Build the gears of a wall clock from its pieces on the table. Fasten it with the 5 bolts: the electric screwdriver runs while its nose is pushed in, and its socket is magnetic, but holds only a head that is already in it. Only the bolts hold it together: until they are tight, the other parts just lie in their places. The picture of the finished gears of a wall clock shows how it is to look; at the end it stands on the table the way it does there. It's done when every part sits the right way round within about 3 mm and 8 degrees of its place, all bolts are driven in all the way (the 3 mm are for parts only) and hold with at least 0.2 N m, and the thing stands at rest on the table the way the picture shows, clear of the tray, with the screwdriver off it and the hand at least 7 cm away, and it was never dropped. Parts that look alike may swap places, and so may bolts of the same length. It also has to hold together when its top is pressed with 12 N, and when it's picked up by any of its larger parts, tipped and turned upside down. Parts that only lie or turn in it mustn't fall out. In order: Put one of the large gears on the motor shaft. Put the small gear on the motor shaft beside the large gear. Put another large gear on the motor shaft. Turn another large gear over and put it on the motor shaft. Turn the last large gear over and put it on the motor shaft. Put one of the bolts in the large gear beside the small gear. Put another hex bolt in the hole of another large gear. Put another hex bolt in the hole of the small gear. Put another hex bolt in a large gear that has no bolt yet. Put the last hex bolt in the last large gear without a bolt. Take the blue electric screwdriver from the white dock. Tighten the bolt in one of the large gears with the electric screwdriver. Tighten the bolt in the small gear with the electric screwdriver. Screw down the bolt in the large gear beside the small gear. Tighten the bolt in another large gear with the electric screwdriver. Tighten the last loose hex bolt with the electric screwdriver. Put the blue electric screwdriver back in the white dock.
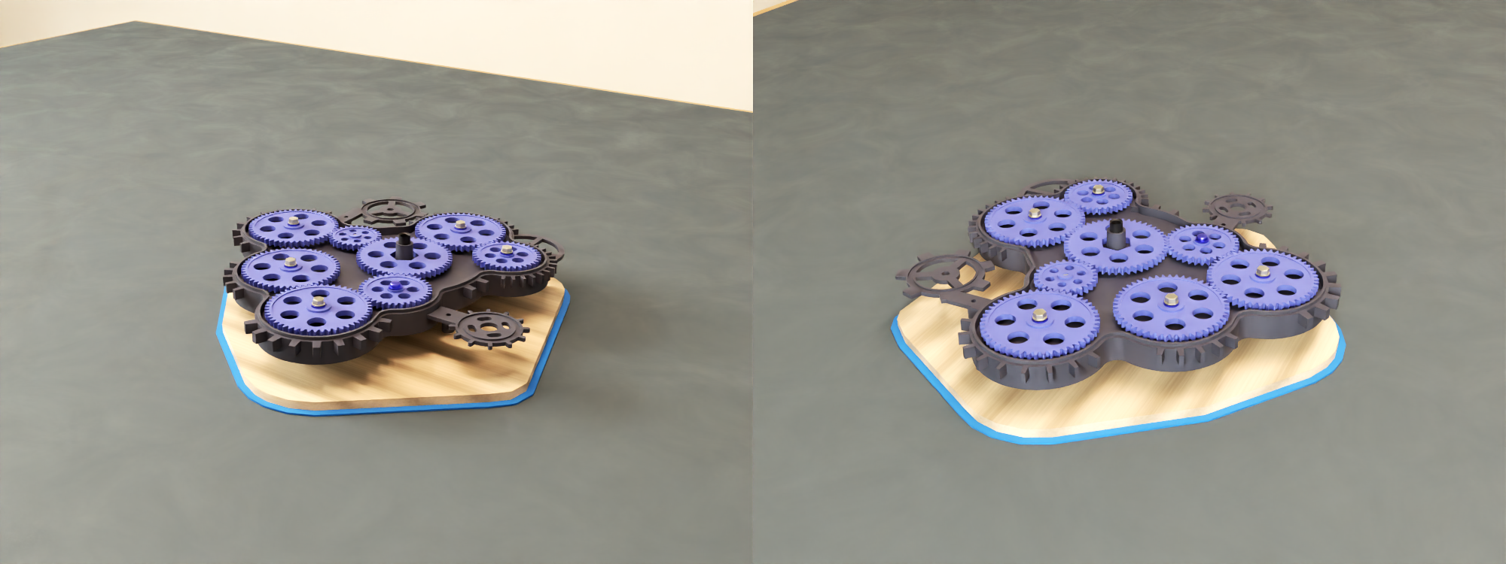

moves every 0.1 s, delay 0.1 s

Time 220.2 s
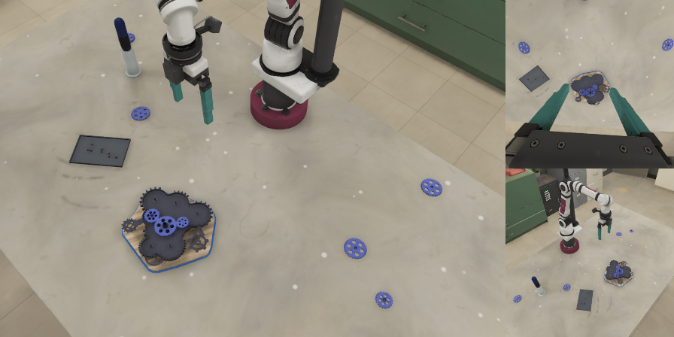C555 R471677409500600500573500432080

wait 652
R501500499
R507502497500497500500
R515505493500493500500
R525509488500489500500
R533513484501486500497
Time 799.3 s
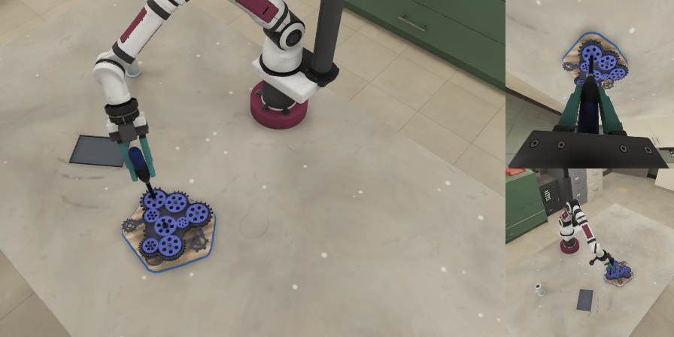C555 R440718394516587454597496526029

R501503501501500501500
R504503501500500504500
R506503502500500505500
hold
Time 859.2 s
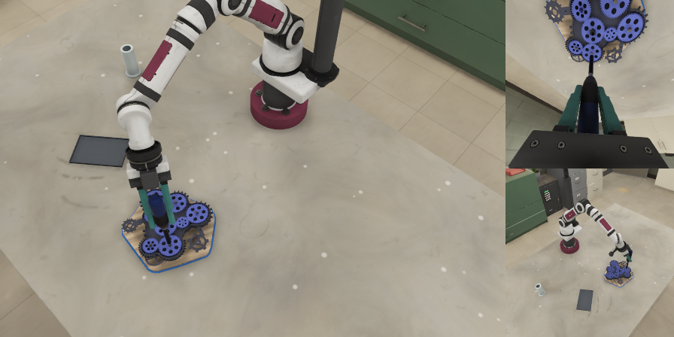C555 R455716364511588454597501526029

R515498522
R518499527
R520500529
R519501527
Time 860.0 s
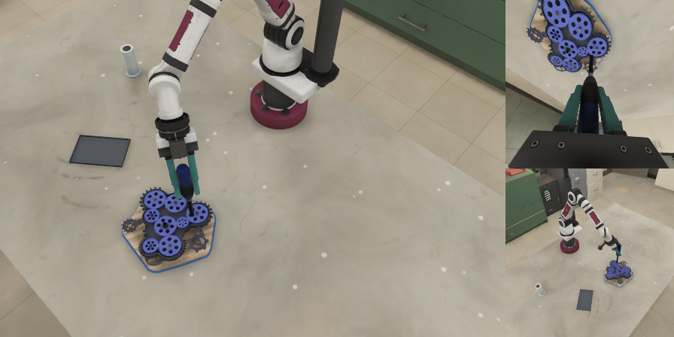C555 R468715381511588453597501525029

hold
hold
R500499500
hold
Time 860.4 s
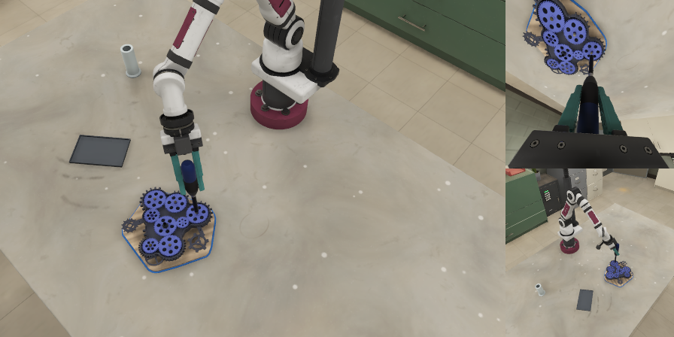C555 R469716384511588454597501526029

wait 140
R499500500500500499500
R495502499502500496500
R492503499504500494500
R494504499
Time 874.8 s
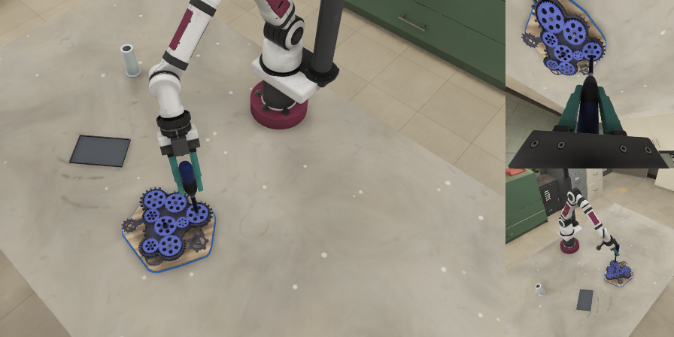C555 R468716383515588455597497526029

R498504500
R500503501
R501502501
R501502500
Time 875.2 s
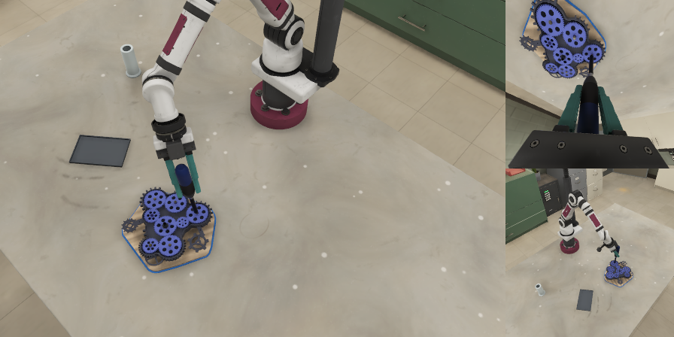C555 R467718383517589457596494526029

R501502500
R500503500
R500502500
hold
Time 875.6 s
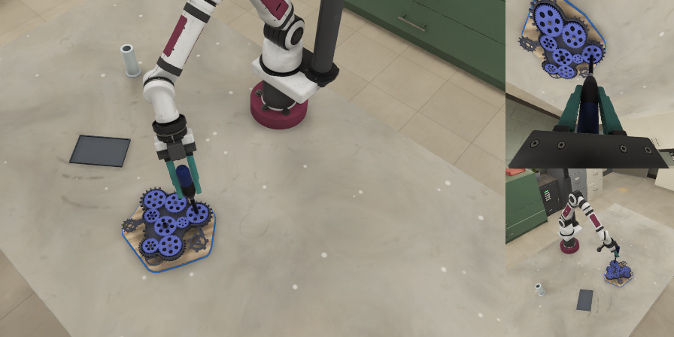C555 R467719383517589457596494526029

hold
R500502500
R501502500499500501500
R504501502497500504500
R506500504496500506500
hold
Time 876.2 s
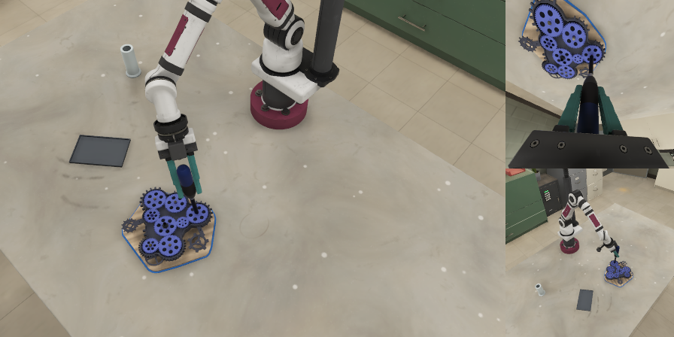C555 R467719384516588456597495525029

R502502501
hold
hold
hold
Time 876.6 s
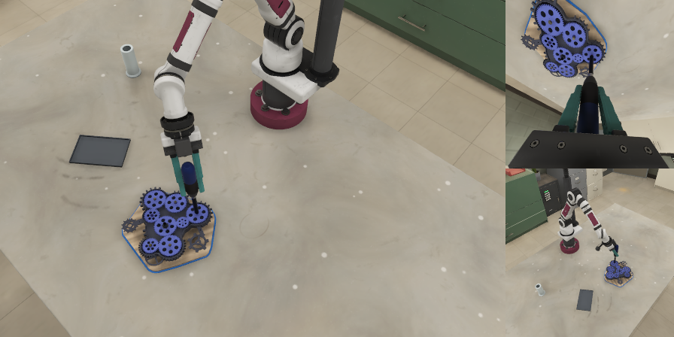C555 R469719385511588453597501526029

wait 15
R500503501
R500503500
R500503500
R501504500
hold
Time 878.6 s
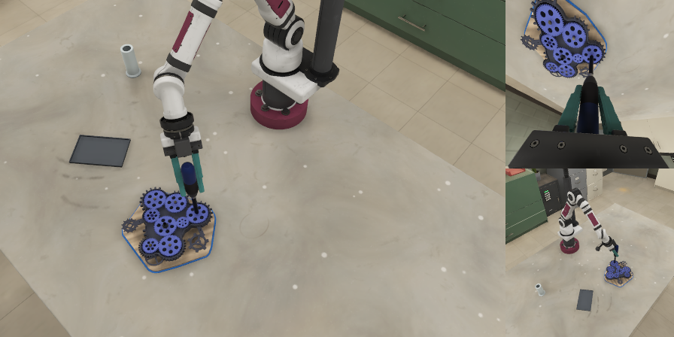C555 R469719385512588453597501526029

hold
hold
R500503500
hold
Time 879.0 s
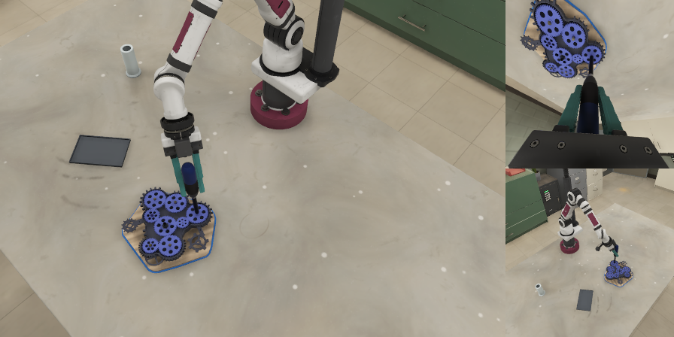C555 R469719385512588454597500526029

hold
hold
hold
R500503500
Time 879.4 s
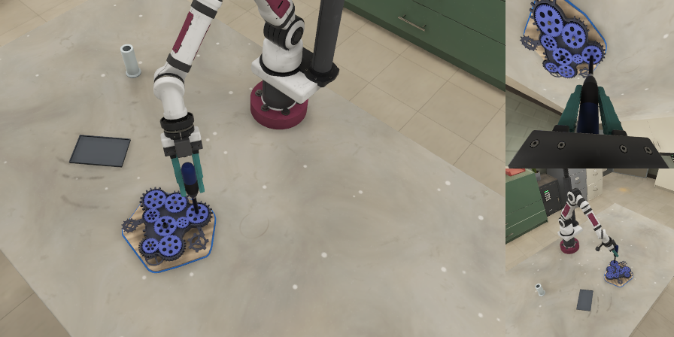C555 R469719385512588453597500526029

hold
R500504500
hold
hold
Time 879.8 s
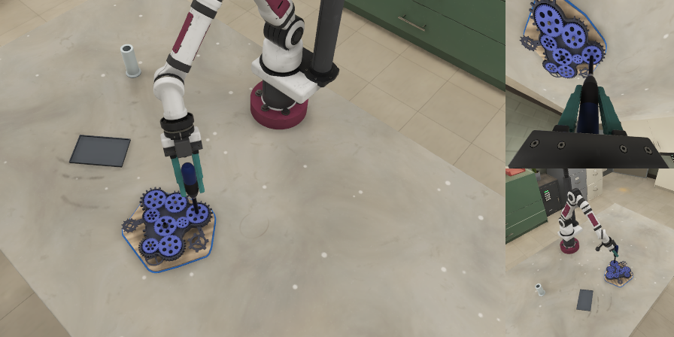C555 R469720385512588453597500525029

hold
hold
hold
hold
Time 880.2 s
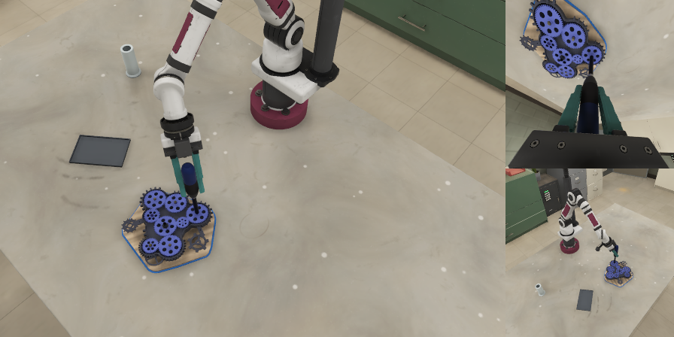C555 R469720385512588453597500525029

hold
hold
hold
R501503500
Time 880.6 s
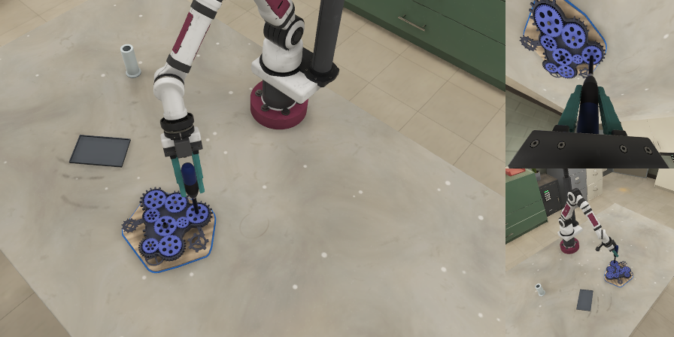C555 R469720385512588453597500525029

hold
hold
hold
hold
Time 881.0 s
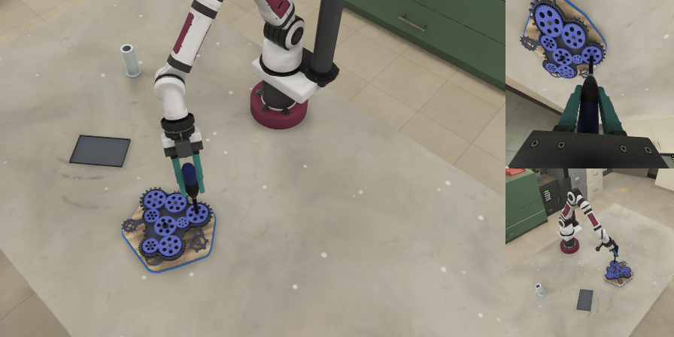C555 R469720385512588453597501525029

hold
R501504500
hold
R500503500
